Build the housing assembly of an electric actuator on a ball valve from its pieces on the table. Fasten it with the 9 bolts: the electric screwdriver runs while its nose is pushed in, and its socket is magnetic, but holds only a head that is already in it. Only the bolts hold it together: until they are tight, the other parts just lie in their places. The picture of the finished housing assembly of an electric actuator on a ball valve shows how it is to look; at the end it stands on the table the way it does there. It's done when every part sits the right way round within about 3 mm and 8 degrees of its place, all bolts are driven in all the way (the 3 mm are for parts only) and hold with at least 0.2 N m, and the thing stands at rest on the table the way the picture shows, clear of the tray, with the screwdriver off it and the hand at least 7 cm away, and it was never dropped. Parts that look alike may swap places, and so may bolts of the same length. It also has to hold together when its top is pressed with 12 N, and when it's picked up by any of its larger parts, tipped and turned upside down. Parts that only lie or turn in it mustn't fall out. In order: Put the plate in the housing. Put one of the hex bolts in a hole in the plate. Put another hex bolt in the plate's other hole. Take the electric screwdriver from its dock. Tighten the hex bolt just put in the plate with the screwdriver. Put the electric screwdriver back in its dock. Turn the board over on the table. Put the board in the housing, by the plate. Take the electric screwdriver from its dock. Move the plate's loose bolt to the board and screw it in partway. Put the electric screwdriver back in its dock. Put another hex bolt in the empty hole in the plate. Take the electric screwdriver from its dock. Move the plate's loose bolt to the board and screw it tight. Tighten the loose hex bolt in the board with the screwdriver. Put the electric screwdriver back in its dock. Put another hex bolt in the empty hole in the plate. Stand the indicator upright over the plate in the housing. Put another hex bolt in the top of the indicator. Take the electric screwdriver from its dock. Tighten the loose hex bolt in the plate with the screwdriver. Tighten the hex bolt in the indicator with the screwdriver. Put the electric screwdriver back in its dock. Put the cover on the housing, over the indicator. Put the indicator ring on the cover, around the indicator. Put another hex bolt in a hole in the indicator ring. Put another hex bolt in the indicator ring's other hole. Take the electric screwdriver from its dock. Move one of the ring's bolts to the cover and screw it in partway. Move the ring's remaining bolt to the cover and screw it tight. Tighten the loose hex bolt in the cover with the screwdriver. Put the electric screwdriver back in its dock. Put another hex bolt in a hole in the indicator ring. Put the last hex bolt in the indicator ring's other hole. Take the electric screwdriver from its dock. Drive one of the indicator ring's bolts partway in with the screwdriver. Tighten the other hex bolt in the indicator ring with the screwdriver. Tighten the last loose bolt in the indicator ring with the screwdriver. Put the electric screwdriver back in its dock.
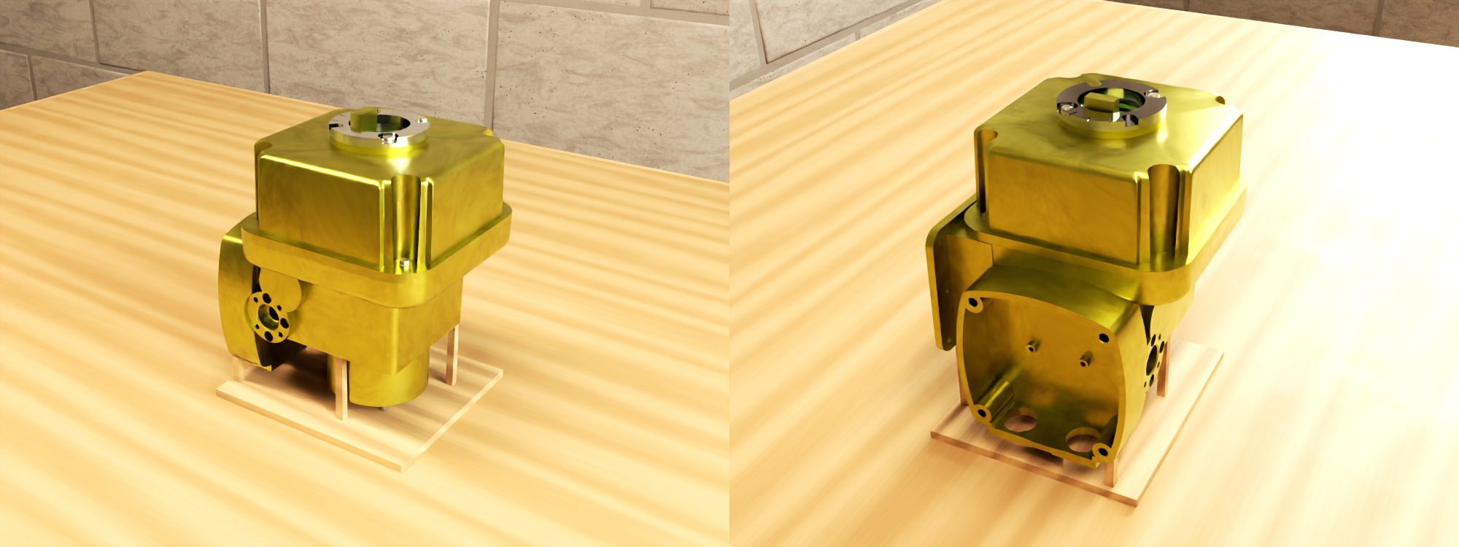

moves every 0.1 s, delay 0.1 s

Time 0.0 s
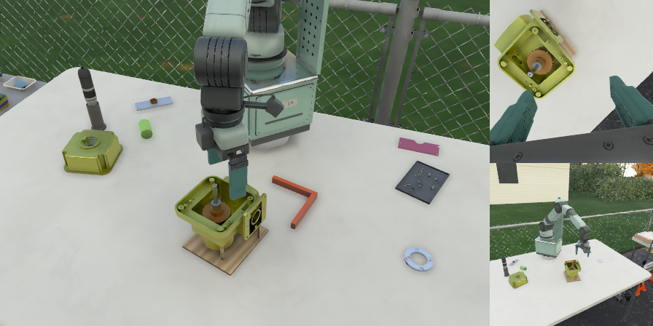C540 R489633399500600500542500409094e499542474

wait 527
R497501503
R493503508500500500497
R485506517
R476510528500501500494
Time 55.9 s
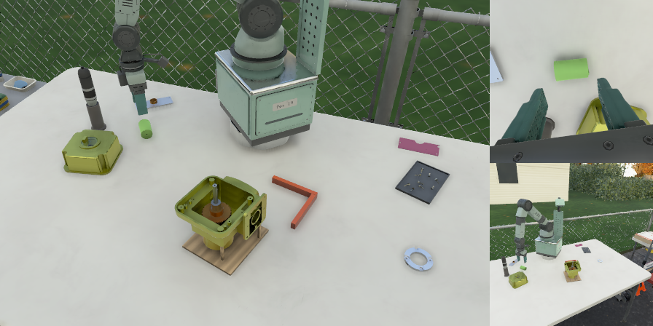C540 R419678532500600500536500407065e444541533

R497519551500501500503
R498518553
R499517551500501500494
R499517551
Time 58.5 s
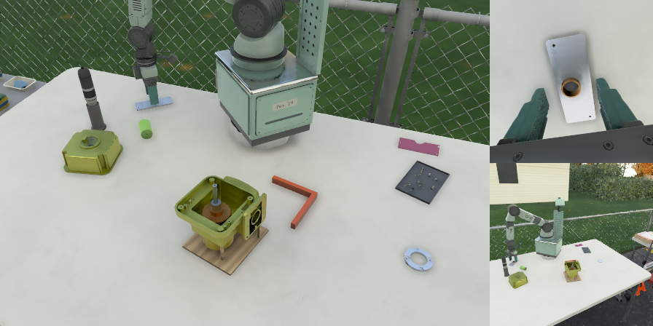C540 R418697573500600500535500406062e436558569

R501511498
R501507499
R500504500
hold
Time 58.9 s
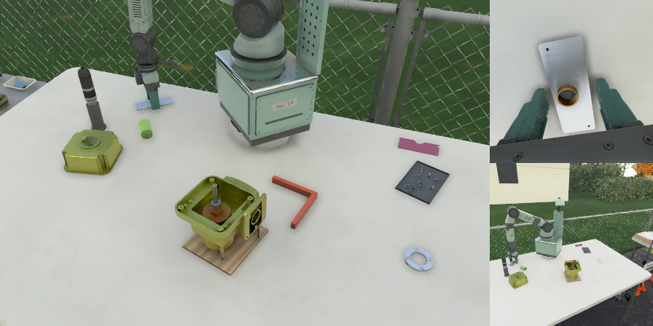C540 R419701572500600500535500406062e433562568

hold
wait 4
R500500500500500501460
R500500500500500501460
R501500500500500500460
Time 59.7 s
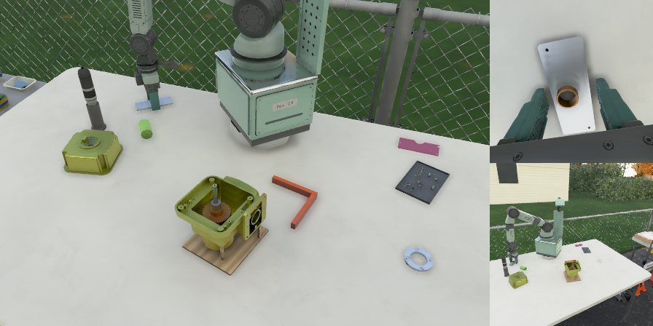C540 R419702572500600500535500406062e433562569

R501500500500500499460
R500500500500500500490
R500500500500500500490
R500500500500500500490
hold
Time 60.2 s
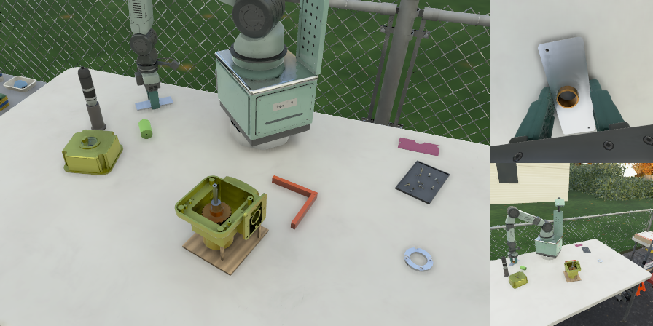C540 R419702572500600500535500406046e433562569

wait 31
R500495500
R501488500
R502477498501497499500
R504467494501493497500
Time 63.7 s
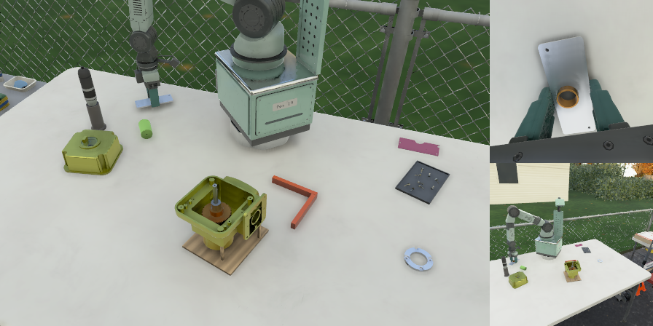C540 R419698572500600500535500406046e434560568

R505458489502489496500
R506452485502486495500
R507449484503485494500
R507448486504485494500
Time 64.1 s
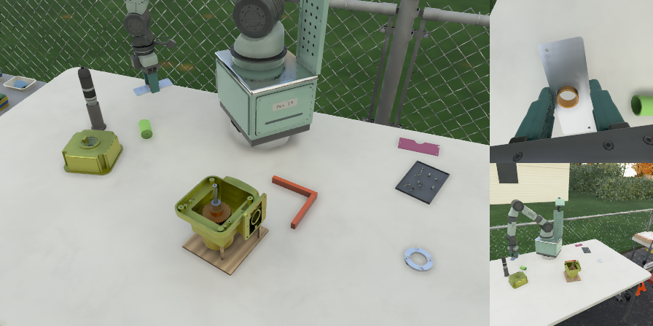C540 R421680568505600503550500413046e442546561

R507449484504484494500
R507452482504485495500
R507457478504485495500
R505462474504485496500
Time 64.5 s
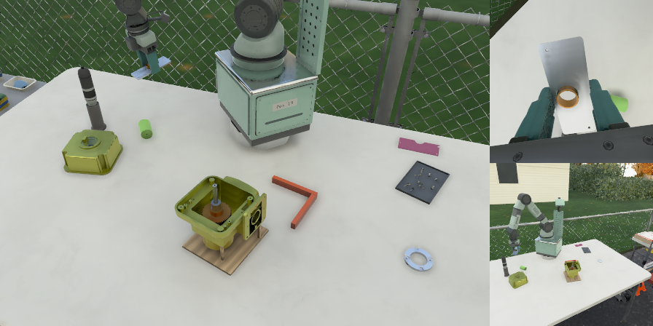C540 R424659560511599511568501427046e456532551

R501471469503485496500
R498478463503484497500
R497488458502484498500
R496494453502485499500
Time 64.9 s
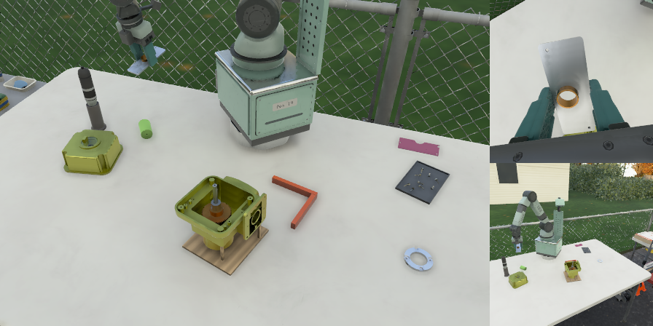C540 R424648547513597519583500444046e465525543

R495497450502485499500
R495499449502485499500
R495500449502485499500
R495500447502484499500
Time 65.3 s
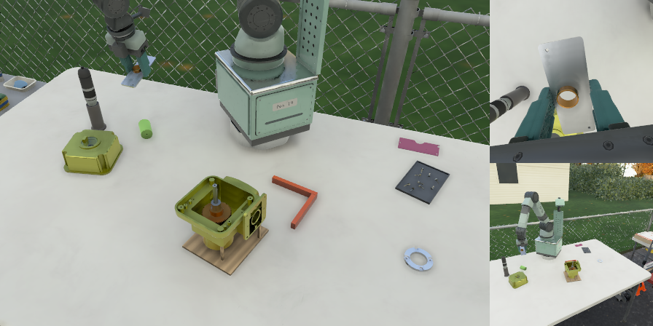C540 R422647526509597524593500464046e464526534

R495500447502484499500
R496499447501484500500
R500499449501485500500
R506500449500484500500
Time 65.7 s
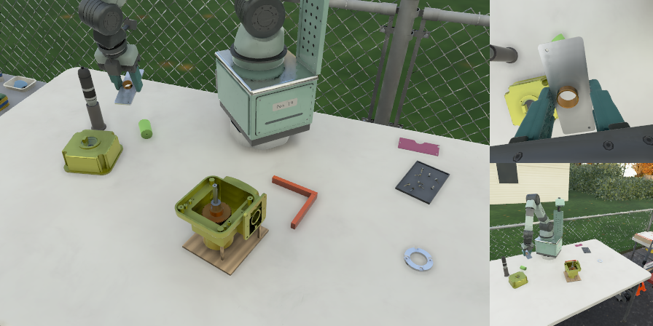C540 R420647504504596528599500486046e460530524

R513501452499485500500
R518500453497485500500
R524500455497485500500
R530501457496484499500
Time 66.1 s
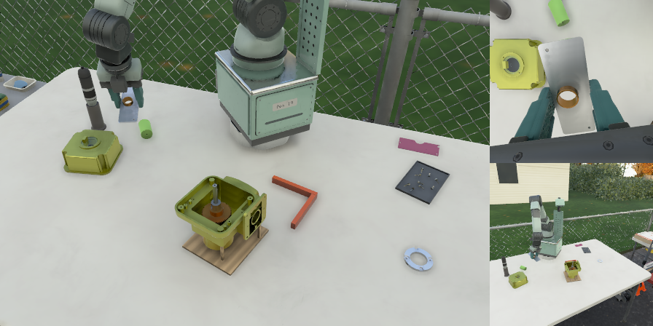C540 R426647484498596527600500508046e460532515

R534501458495484499500e507500488
R536499459495485499500
R537499459495485498500
R537500459495484498500
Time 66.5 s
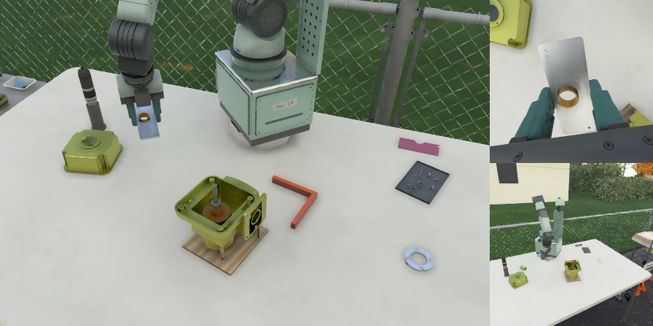C540 R440647466494598520595500531046e464532509

R535501460496485498500
R536500460496485498500
R537500459496485497500
R537500457495484497500
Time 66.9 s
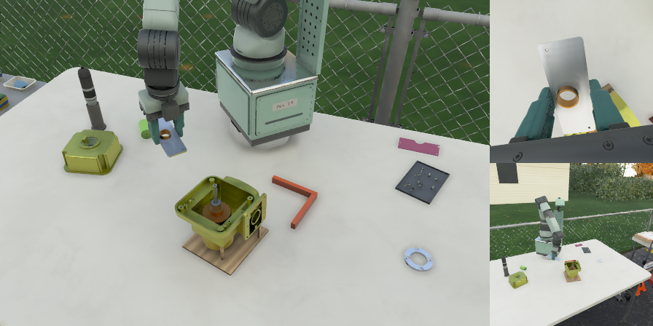C540 R455647449493599513586500551046e467533502

R536500459496485497500
R538500459496485497500
R536500461496485497500
R533501464496486497500
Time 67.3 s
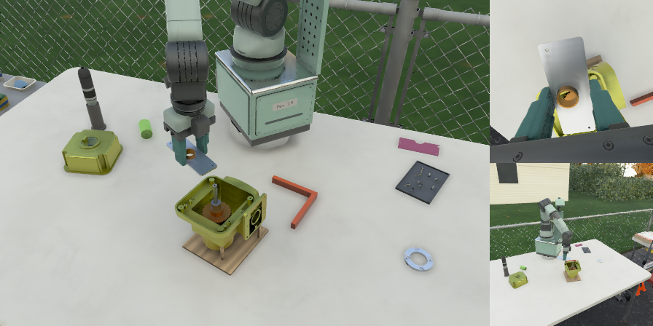C540 R471647431495600506573500569046e469537493

R527504470497488497500
R520508477498490497500
R512510485498493497500
R506509492499496498500
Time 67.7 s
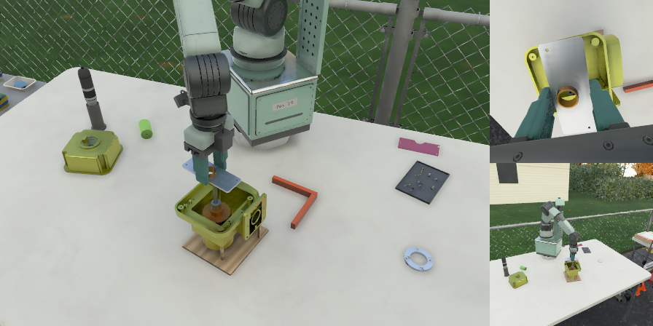C540 R481650420499600502560499580046e470543485

R502506497499498499500
hold
R500501500
hold
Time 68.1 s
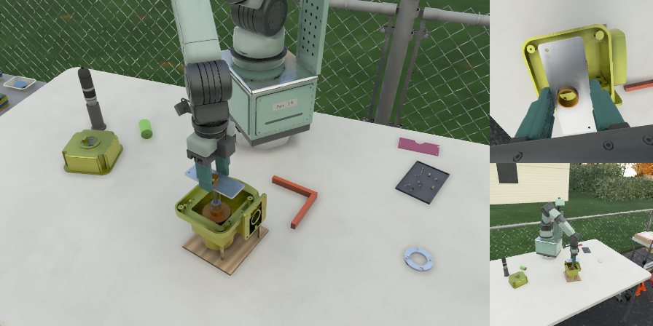C540 R482652418500600500558500582046e469545483

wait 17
R500501501
R501505501
R502512502500499500500
R502521501
R500527500
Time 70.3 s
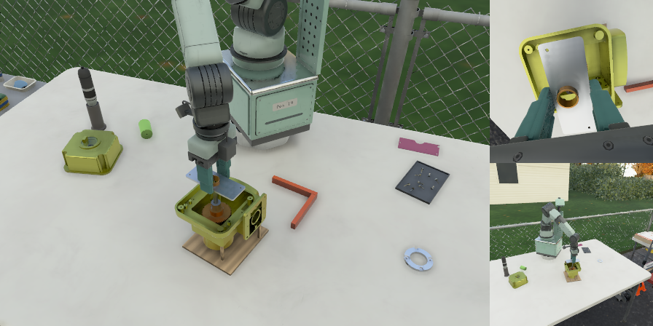C540 R482654419500600500558500582046e469546482

R499527500
R500521500
R500512500
R500505500
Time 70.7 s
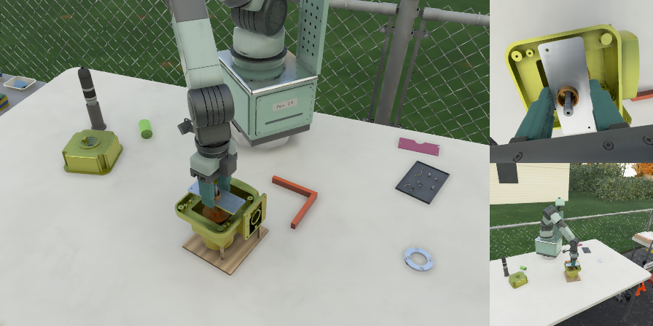C540 R482665419500600500557500582046e468551477

R500501500
hold
hold
hold
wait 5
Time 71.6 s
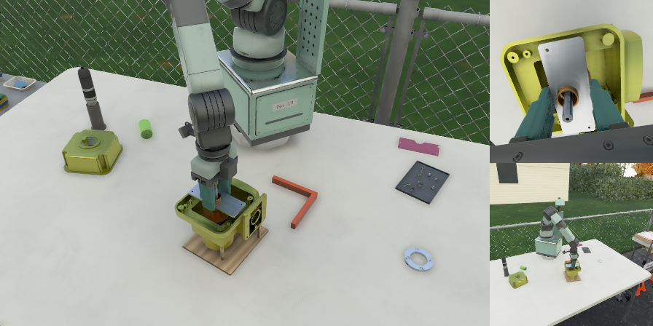C540 R483666419500600500557500582046e468552477

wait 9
R500501500
R500502500
R501502501
R501502501
hold
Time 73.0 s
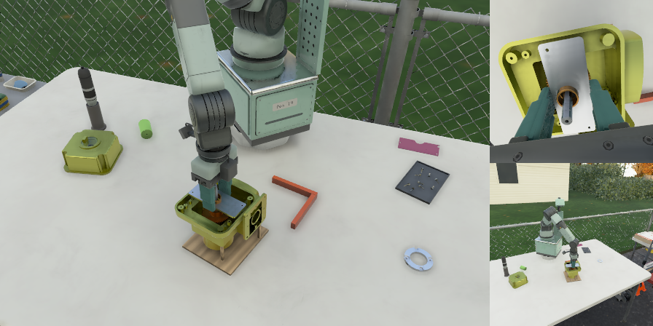C540 R483667419500600500557500582046e468552477

hold
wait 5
R500500499
hold
hold
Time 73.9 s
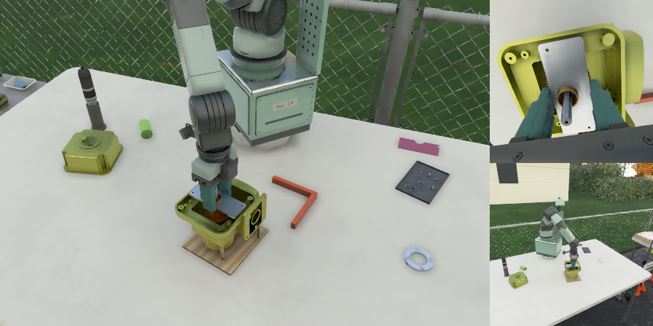C540 R483667419500600500557500582046e468552476

hold
hold
hold
hold
hold
hold
R500500501
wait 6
R500501500
R500502500
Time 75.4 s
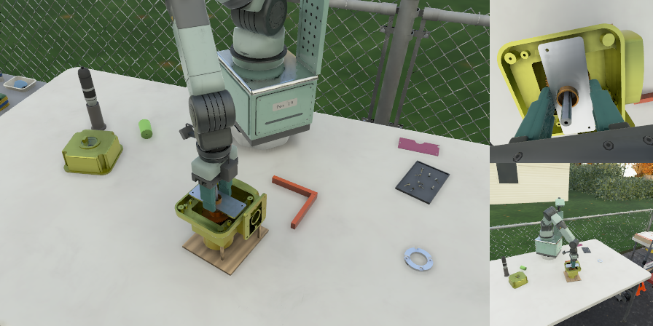C540 R483667419500600500557500582046e468552476

R500503500
R500503500
R500503500
R500503500
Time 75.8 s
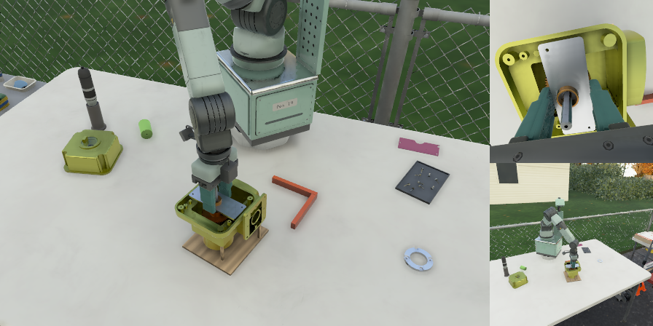C540 R483669419500600500557500582046e468553476

R500503500
R500503500
R500503500
R500503500
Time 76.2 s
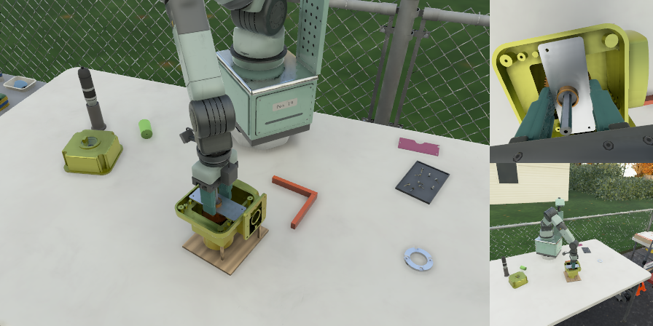C540 R483670419500600500557500582046e468554475

R500503500
R500503500
R500503500
R500503500
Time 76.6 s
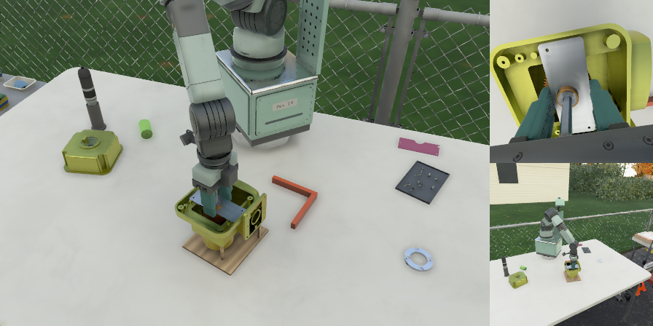C540 R483671419500600500557500582046e468555475

R500503500
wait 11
Re509498497
hold
R500503501501500500514
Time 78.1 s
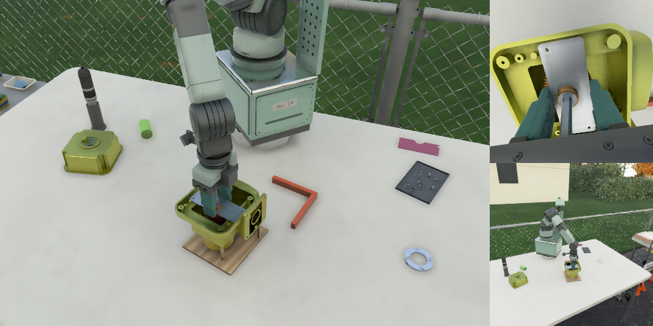C540 R483671419500600500557500582046e469554474

R500503501501500500512
hold
R500500499500500500500
hold
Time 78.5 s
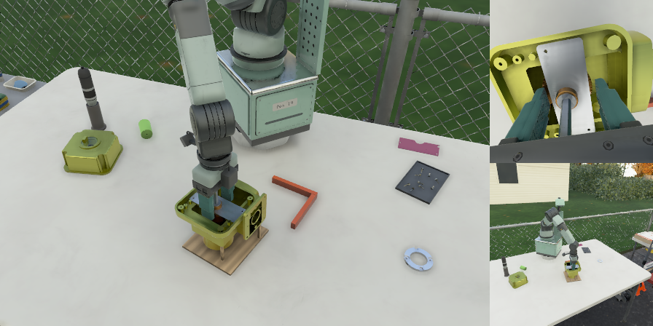C540 R483672419500600501557499582058e470554474

hold
hold
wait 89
R500499500
R500494500
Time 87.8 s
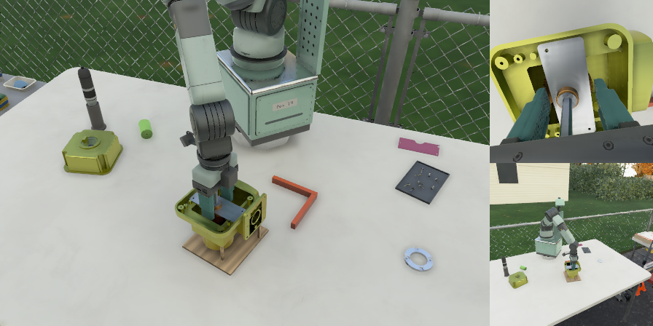C540 R483672419500600501557499582058e470554474

R500487500
R500476500
R500465501
R501459501501501500500
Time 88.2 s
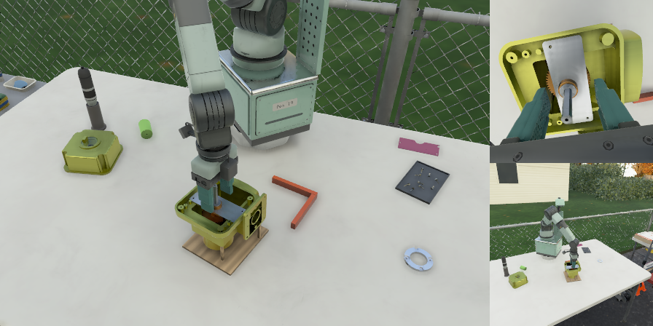C540 R483665419500600500557500582058e470551476

R506458502501503501497
R519466507503507504507
R533476513505511506504
R542488517506512507500
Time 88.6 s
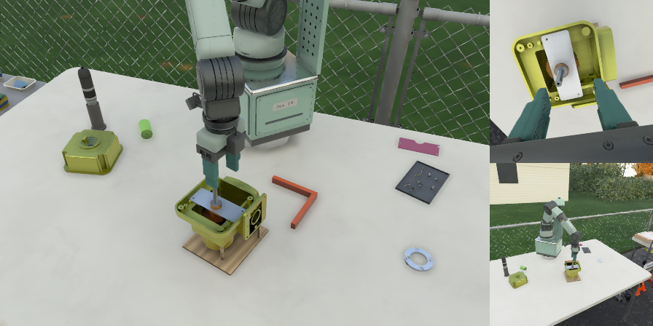C540 R488649421497600503563499578055e475542483

R547496519506512506504
R551500521506512506500
R550500522507512506497
R551501522507513505500
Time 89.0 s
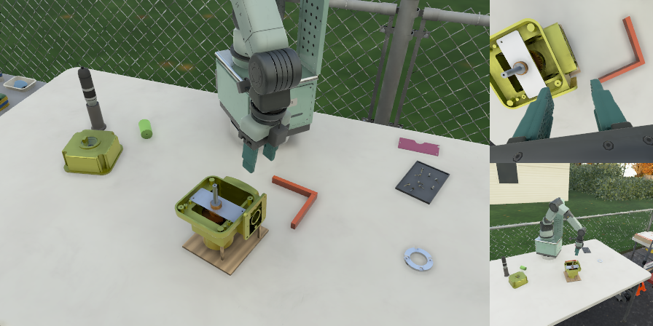C540 R508647429489599513576500565046e489538481

R551501522507513505500
R550501521508512505500
R551500521508512504495
R550500522508512504500
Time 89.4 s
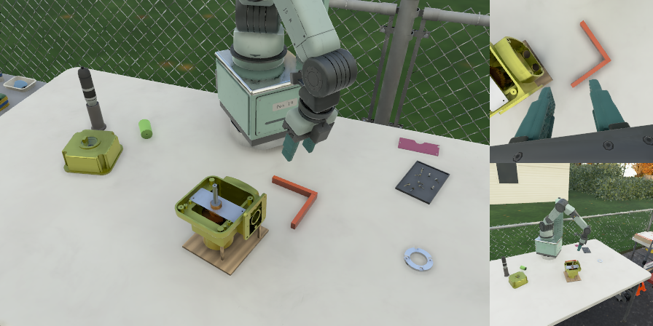C540 R529647438485595526586500550041e502539477

R552500522508512503497
R551500522508512503500
R551500521508513503497
R552500521508513503500
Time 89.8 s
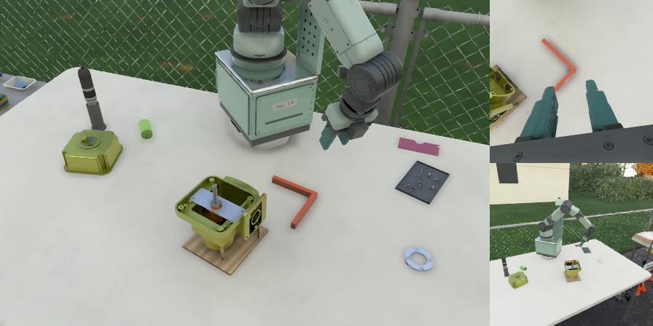C540 R550647447486591539594500534035e514543473

R552499520509512502497
R551498519509512501500
R550498519508512501500
R551499520508512501500
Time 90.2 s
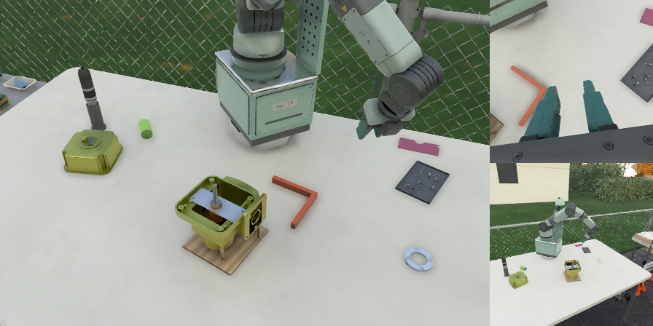C540 R572647455491585552599500517032e525550469

R551499521509512501495
R552500521509513500500
R550503520508513499500
R546509518508513499500
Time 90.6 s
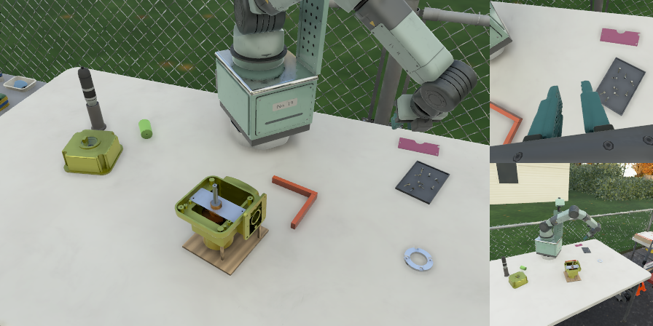C540 R594646464500578563600500499027e535557466

R541515516509512499497
R535523513509512499507
R530531511509513498500
R525540509508513498500
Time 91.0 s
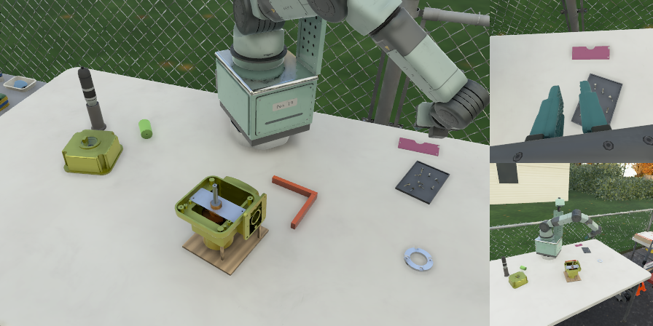C540 R610654470513569571598501481024e543567464

R521546507508513497500
R519549507508513497500
R519551507508513497500
R518548505507512496500
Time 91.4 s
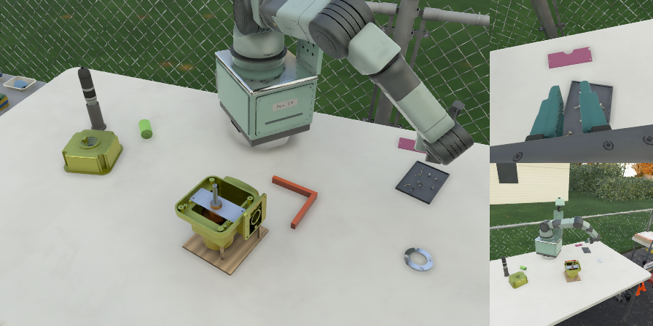C540 R620673473528560575593501464024e546584458

R517544504506511496500
R514537503505509497500
R510529503504507498500
R505520502502504498500
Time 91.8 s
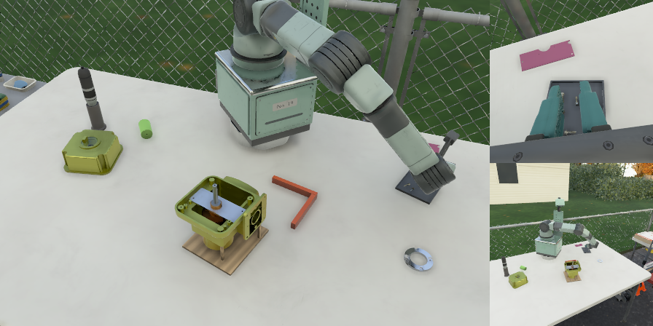C540 R626690475541552575587501451024e547603456

R502513501500502499500
R501507500
hold
hold
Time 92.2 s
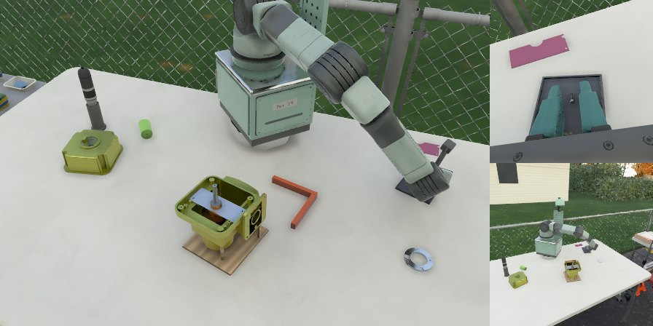C540 R627695476544550574586500449024e547609456

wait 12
R500500500500500500503
hold
R500500501500500500493
R501501502500499500500
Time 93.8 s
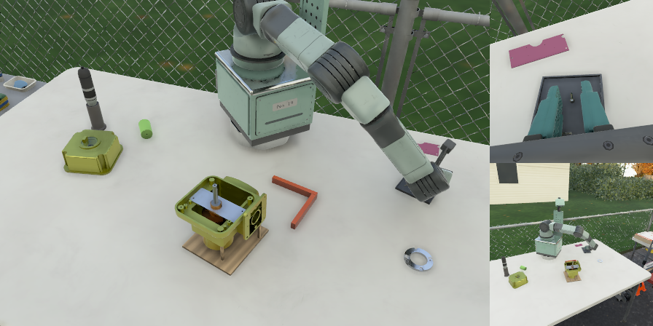C540 R627695476544551574586500449027e547609456

R501503503500498500485
R501504504500498500500
R501503505500498500500
R501503503
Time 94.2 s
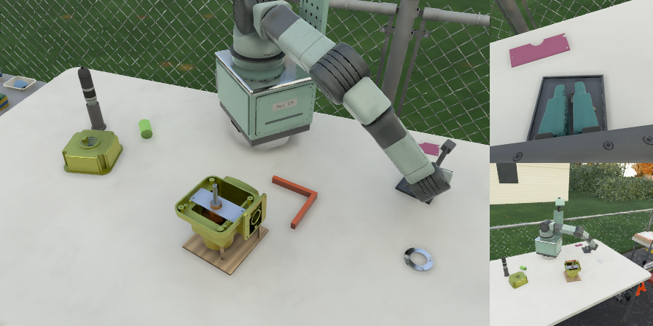C540 R628696477543551575587500451012e548610456

R500503501500499500500
R500503500
R500502500500500500503
R499502500
